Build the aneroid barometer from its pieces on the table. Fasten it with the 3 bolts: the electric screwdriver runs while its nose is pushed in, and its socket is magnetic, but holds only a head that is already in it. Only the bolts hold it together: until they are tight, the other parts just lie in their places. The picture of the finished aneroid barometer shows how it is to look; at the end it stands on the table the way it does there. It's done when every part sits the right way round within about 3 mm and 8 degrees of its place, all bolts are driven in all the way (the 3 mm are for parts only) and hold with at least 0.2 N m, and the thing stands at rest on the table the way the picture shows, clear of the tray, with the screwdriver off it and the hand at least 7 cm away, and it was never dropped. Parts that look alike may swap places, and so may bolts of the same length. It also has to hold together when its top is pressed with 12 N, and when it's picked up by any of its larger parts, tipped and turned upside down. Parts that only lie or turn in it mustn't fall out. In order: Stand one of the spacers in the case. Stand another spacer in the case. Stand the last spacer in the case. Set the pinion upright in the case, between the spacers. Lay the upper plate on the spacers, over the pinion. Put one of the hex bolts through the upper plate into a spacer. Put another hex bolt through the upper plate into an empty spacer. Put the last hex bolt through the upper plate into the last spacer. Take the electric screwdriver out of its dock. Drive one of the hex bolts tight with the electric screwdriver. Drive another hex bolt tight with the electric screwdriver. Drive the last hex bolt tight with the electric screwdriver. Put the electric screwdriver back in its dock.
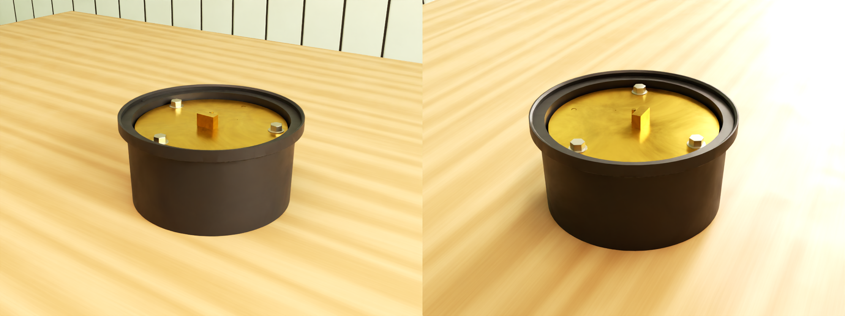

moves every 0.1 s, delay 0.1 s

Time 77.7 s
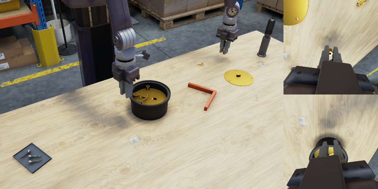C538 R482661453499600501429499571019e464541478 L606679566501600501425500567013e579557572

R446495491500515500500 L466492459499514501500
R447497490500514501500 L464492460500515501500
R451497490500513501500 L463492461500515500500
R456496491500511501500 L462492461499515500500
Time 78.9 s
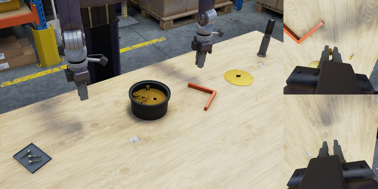C538 R445658446500600501458499591019e439536470 L564669517501600500478500598013e551545532

L464492460500515501500
L465491458500515501500
L465491458499515500500
L465491459499514501500
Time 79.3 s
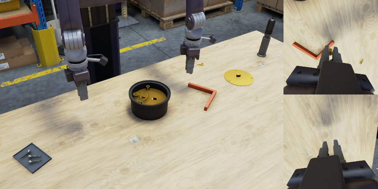C538 R445658446500600501458499591019e439536470 L549666500501600500499500600013e537544523

L467491459499514501500
L468491459500515501500
R500499501 L470491458499515500500
L470491458499515500500
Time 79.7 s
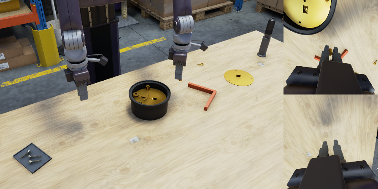C538 R445658446500600501458499591019e439536470 L536663483500600500520500598014e525545517

L471493461499514501500
L471496465499513501500
L476500473499510500500
L483503481499507500500
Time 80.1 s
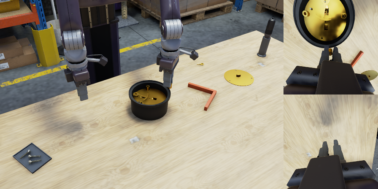C538 R445658445500600501457499591019e439536470 L523660466500600500539500592014e516551513

L491506490499504501500
L497507496
L500505500500501500500
hold
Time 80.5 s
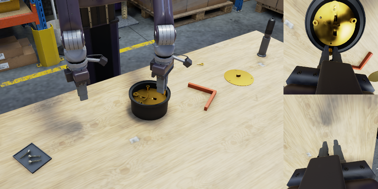C538 R445658445500600501458499591019e439536470 L518663460500600500546501589013e513557511

hold
hold
hold
hold
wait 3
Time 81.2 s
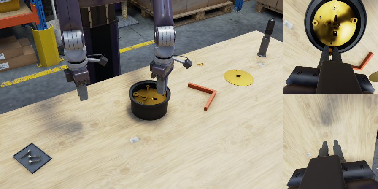C538 R445658445500600501458499591019e439536470 L518663460500600500546500589014e512558511

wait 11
L499501502
L499504502
L499505502
L499504502499499500500
L500504502
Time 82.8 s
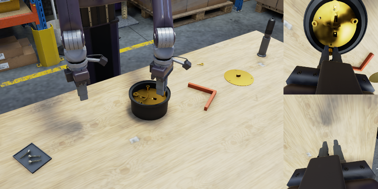C538 R445658445500600501458499591019e439536470 L518665461500600500546500589014e512560511

L501505503
L501506503
L500505502
L500505501
